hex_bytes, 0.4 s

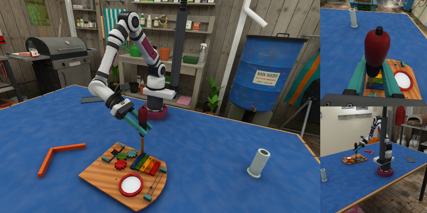R -28 324 441, 79 50 -36, -42 0 -91, 29. Camera 485, 3 46 89, 100 -7 0

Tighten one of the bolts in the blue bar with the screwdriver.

7DF7FF813800800800C29
